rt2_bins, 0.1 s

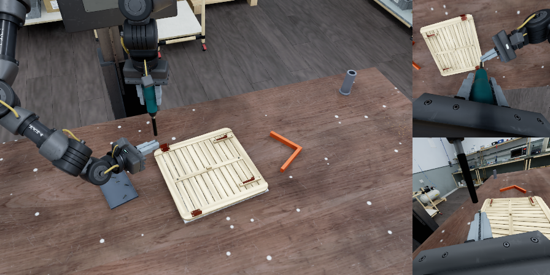R 437 0 154, -41 88 -23, 91 42 0, 2. L 431 11 337, -1 0 -100, -36 -93 0, 34. Base. Camera 1189 -86 1007, -63 22 -74, 32 95 1

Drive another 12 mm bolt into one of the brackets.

0 128 128 128 128 128 128 249 129 127 126 128 128 128 254 128 128 128
